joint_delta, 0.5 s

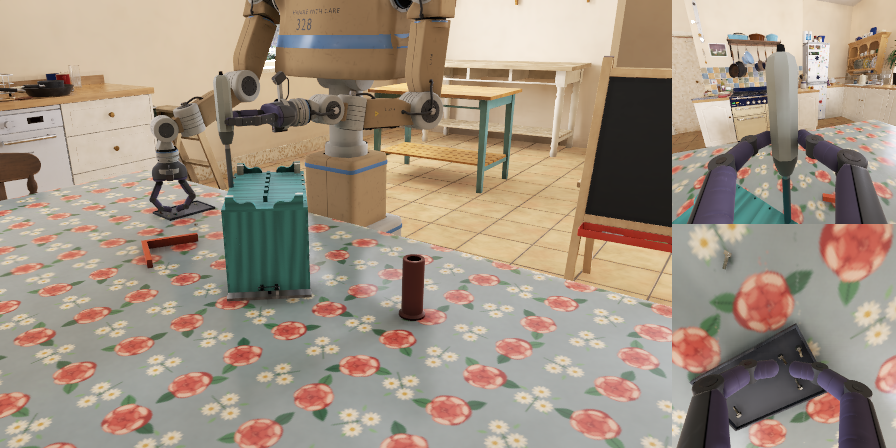R joints 25 -4 4 53 23 -76 11, 419 -288 11, 0 1 -100, 81 -59 0, 10, tips 0 -14 130, 0 13 130. L joints 3 3 -21 99 5 -12 92, 545 131 322, 96 -27 0, -27 -96 0, 23, tips 0 21 145, 0 -19 146. Torso joints 635. Base. Camera 1268 1015 494, -72 -61 -33, -64 77 -1

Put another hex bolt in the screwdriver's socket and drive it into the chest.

R504496503480504520513501t500500500i500500500 L499501500495499499501485t500473488i500536480
